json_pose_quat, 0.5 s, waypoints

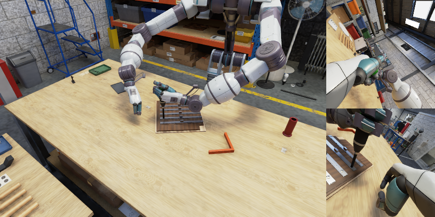R 782 -317 58, 0 0 -100, 73 69 0, 1, tips 24 43 133, 27 74 135, 8 54 92. L 677 -231 225, -40 -89 21, -92 39 -7, 0, tips 85 -117 98, 31 -61 103, 7 -53 93. Base. Camera 1591 313 844, -70 -39 -60, -47 88 -3
{"right": {"position": [0.782, -0.317, 0.058], "rotation": [0.002, 0.396, 0.918, 0.000], "gripper": 0.001, "thumb": [0.024, 0.043, 0.133], "index": [0.027, 0.074, 0.135], "middle": [0.008, 0.054, 0.092]}, "left": {"position": [0.677, -0.231, 0.225], "rotation": [0.638, 0.323, -0.539, 0.445], "gripper": 0.000, "thumb": [0.085, -0.117, 0.098], "index": [0.031, -0.061, 0.103], "middle": [0.007, -0.053, 0.093]}, "base": [0.000, 0.000, 0.000]}

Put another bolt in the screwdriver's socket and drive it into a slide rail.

{"right": {"position": [0.783, -0.317, 0.058], "gripper": 0.000, "index": [0.027, 0.073, 0.135]}, "left": {"position": [0.678, -0.229, 0.227], "rotation": [0.640, 0.323, -0.535, 0.447], "thumb": [0.083, -0.118, 0.099], "index": [0.031, -0.060, 0.099], "middle": [0.007, -0.054, 0.089]}}
